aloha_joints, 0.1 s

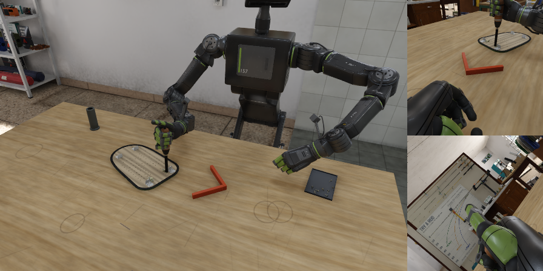R joints 30 31 -44 96 127 41 -5, 637 -159 197, 81 59 8, 57 -81 15, 0, tips 66 95 80, 21 34 69, 6 30 61, -11 28 62, -29 44 74. L joints 87 61 -114 90 -31 42 142, 446 205 72, -37 -47 -80, -76 65 -4, 3, tips 18 -34 106, 18 -60 108, 6 -43 74, -10 -40 66, -21 -39 60. Torso joints 364. Base. Camera 1330 255 728, -78 -32 -54, -38 93 0
[1.524, 1.063, -1.987, 1.579, -0.536, 0.727, 2.477, 0.03, 0.018, -0.034, 0.106, 0.018, -0.060, 0.108, 0.006, -0.043, 0.074, -0.010, -0.040, 0.066, -0.021, -0.039, 0.060, 0.527, 0.542, -0.771, 1.674, 2.212, 0.719, -0.082, 0.00, 0.066, 0.095, 0.080, 0.021, 0.034, 0.069, 0.006, 0.030, 0.061, -0.011, 0.028, 0.062, -0.029, 0.044, 0.074, 0.364, 0.000, 0.000, 0.000]

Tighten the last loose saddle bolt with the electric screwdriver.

[1.598, 1.143, -2.047, 1.598, -0.668, 0.698, 2.516, 0.03, 0.018, -0.034, 0.107, 0.018, -0.060, 0.108, 0.006, -0.043, 0.074, -0.010, -0.040, 0.066, -0.021, -0.039, 0.059, 0.509, 0.528, -0.764, 1.646, 2.168, 0.706, -0.030, 0.00, 0.064, 0.095, 0.081, 0.021, 0.035, 0.065, 0.005, 0.032, 0.058, -0.012, 0.030, 0.057, -0.029, 0.044, 0.072, 0.363, 0.000, 0.000, 0.000]
